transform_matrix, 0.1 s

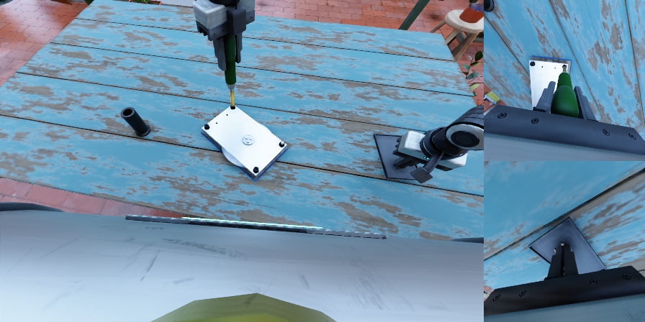R 348 -429 778, 15 -18 -97, 41 91 -10, 3. L 505 63 955, -1 -1 -100, 68 -73 0, 34. Base. Head 4 64. Camera 101 4 1234, 44 3 -90, 7 -100 0
right matrix: -0.900 0.409 0.149 0.348 0.383 0.907 -0.175 -0.429 -0.207 -0.101 -0.973 0.778; gripper: 0.003
left matrix: 0.734 0.679 -0.010 0.505 0.679 -0.734 -0.015 0.063 -0.017 0.005 -1.000 0.955; gripper: 0.034
base: 0.000 0.000 0.000
head: 0.070 1.118

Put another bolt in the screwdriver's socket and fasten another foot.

right matrix: -0.900 0.409 0.149 0.348 0.383 0.907 -0.175 -0.429 -0.206 -0.101 -0.973 0.778; gripper: 0.000
left matrix: 0.735 0.678 -0.008 0.505 0.678 -0.735 -0.016 0.063 -0.017 0.006 -1.000 0.949; gripper: 0.000
